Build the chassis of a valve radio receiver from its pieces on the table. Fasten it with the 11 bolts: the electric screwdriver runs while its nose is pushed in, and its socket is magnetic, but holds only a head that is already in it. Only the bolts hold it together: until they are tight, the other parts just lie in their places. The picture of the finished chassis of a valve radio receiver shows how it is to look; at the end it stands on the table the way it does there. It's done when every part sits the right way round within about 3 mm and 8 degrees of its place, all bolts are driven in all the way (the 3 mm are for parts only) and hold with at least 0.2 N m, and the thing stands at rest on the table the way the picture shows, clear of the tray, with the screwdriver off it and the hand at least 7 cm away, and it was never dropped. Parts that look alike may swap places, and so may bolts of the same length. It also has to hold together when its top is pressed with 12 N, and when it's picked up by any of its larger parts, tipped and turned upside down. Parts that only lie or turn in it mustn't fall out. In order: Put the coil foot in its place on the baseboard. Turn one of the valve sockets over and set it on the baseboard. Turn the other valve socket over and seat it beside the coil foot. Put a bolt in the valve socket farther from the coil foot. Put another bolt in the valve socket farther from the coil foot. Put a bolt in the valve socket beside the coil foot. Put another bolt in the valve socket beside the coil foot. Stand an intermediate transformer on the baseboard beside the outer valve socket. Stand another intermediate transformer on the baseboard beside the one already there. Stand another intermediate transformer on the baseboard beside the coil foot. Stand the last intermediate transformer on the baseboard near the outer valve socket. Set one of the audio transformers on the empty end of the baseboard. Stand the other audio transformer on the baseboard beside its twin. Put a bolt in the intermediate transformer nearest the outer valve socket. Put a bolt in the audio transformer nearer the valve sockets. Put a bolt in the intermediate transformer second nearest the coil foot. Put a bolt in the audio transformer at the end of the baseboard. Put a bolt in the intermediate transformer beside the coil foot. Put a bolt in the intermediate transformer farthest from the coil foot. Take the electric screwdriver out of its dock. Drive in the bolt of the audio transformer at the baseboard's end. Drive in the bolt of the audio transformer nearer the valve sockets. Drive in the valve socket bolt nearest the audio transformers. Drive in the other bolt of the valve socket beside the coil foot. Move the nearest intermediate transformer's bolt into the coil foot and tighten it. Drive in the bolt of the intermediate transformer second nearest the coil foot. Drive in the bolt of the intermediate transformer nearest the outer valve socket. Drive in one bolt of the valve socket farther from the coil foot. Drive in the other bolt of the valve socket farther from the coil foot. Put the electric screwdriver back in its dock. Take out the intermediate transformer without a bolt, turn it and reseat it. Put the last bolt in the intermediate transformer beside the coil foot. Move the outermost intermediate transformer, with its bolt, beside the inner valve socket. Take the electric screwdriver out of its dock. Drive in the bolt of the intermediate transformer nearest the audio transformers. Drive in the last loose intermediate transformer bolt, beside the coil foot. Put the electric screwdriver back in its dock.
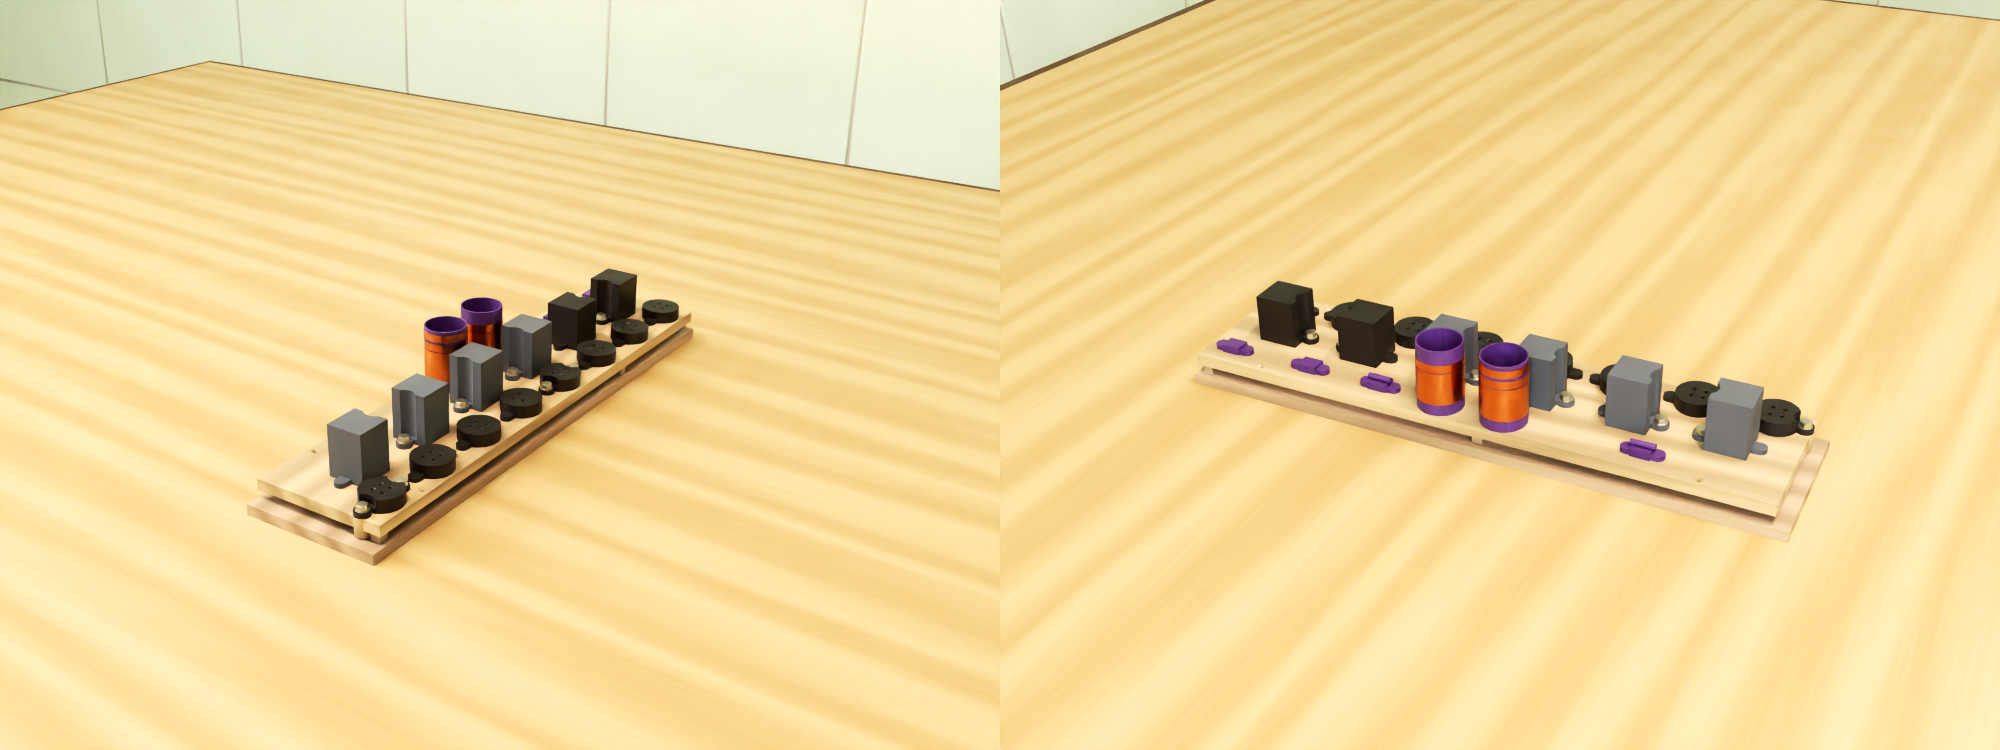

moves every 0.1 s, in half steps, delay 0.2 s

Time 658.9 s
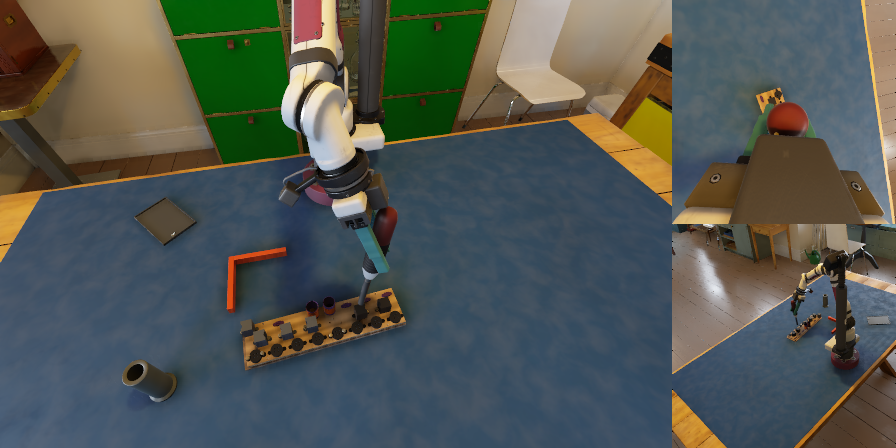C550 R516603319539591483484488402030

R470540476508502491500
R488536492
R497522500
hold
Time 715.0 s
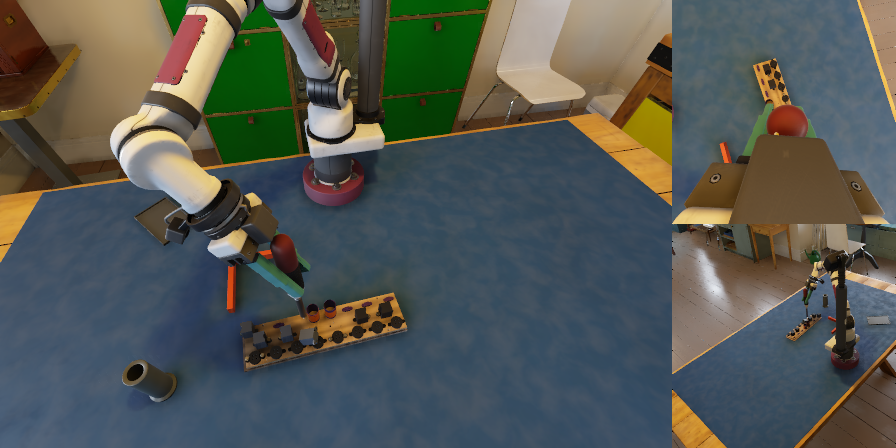C550 R487600311549587492482501402030

R507534505
R501542502
R497532500
R497516500
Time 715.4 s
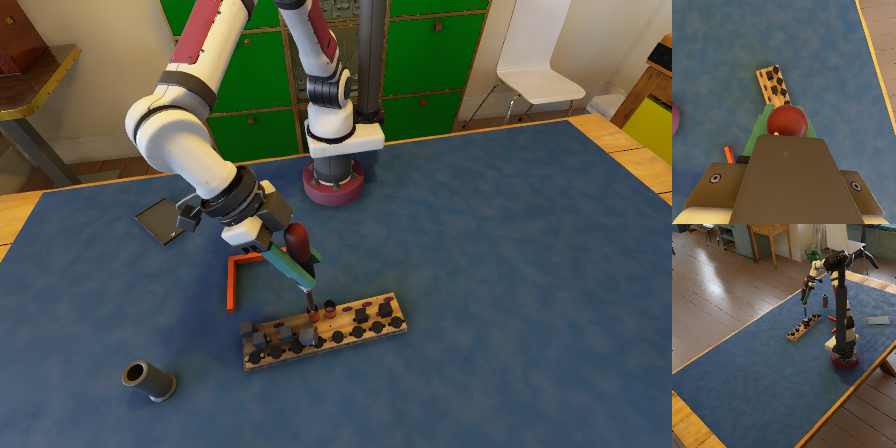C550 R491599313548587492482501402030

R498504501
hold
hold
hold
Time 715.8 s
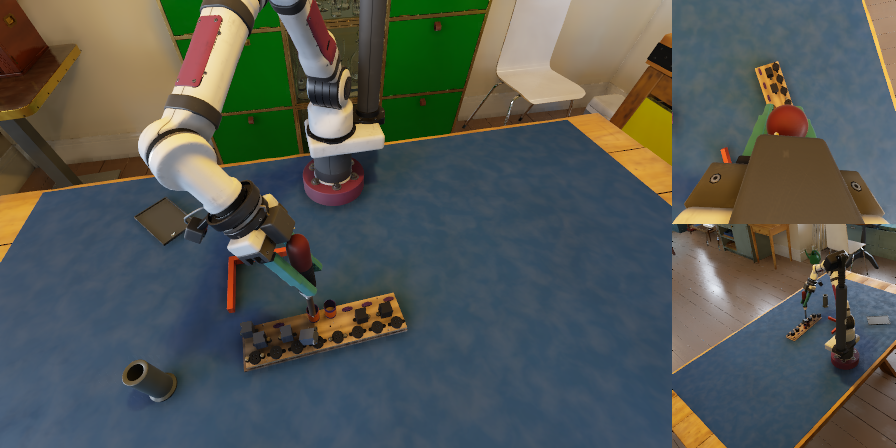C550 R491604313548587492482501402030

hold
hold
hold
hold
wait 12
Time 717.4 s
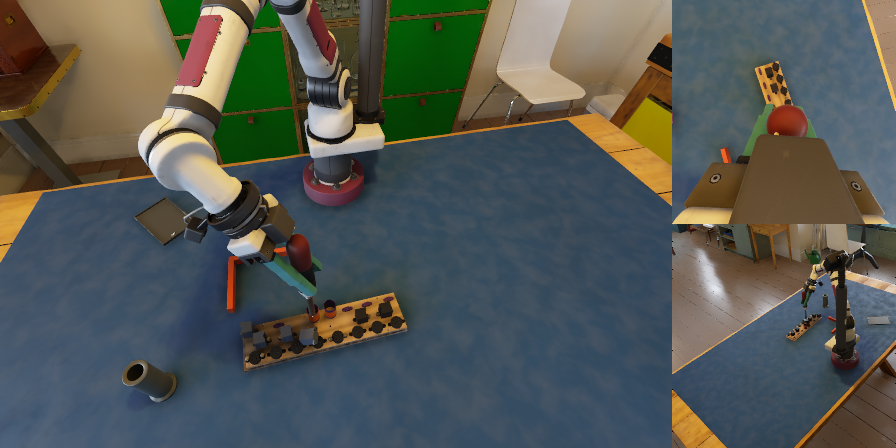C550 R491604313548587492482500402030

hold
hold
hold
hold
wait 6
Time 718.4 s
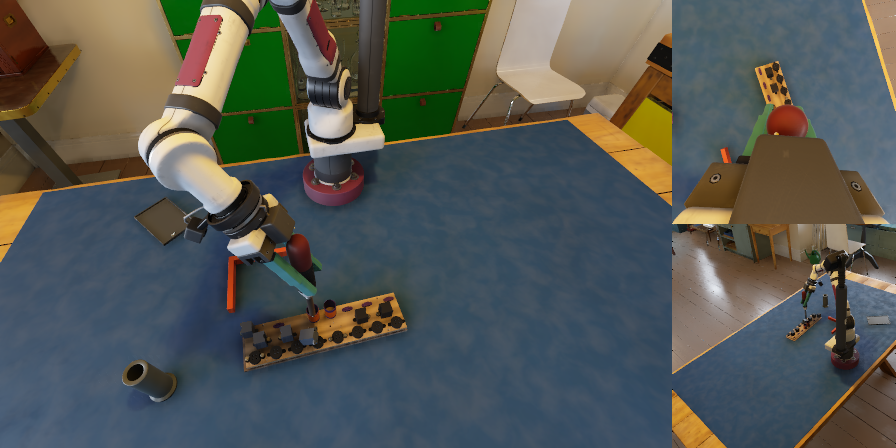C550 R491604313548587492482500402030

hold
hold
hold
hold
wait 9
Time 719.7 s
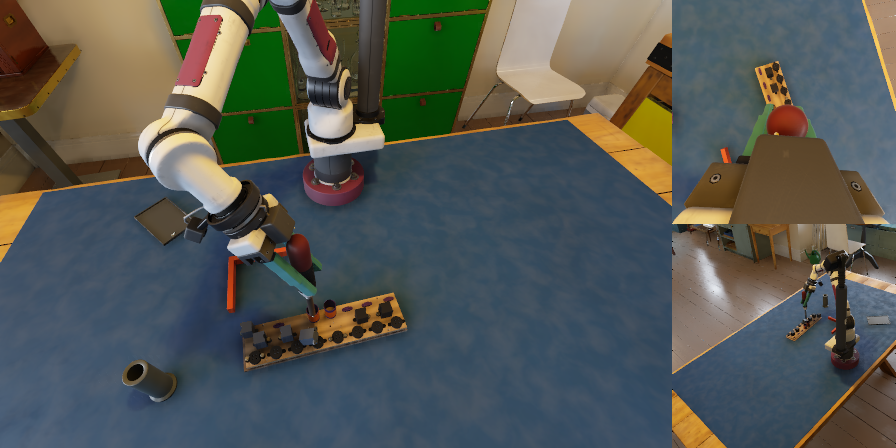C550 R491604313548587492482500402030

hold
hold
hold
hold
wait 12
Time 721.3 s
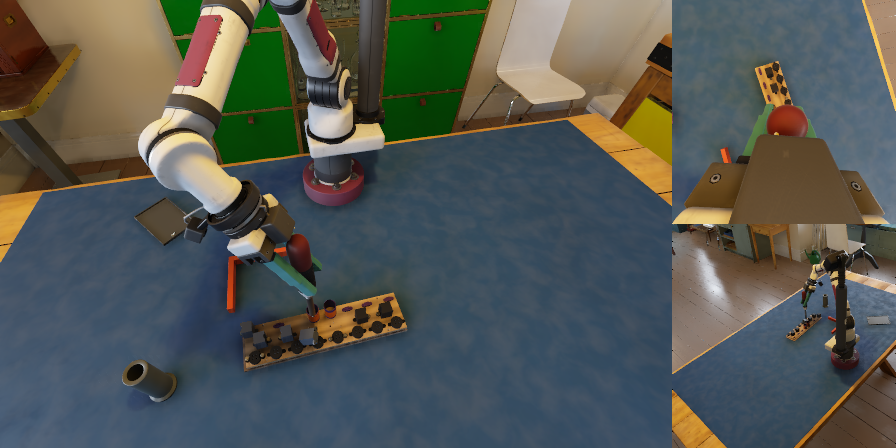C550 R491604313548587492482500402030

R498500507
R497502513
R497504515
R497508515
R497516513
R499524508
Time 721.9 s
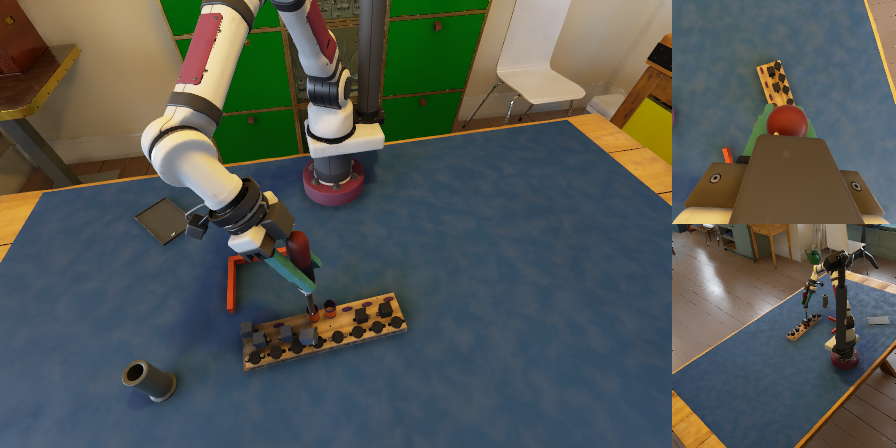C550 R490605315548587492482500402030

R500528503
R500526500
R500518500
R500512500
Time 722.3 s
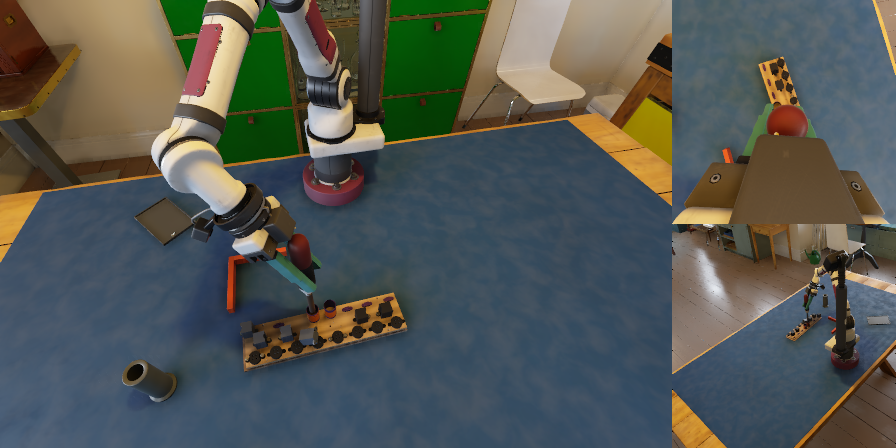C550 R490610317548587492482500402030

R500508500
R500506500
R500506500
R500504500
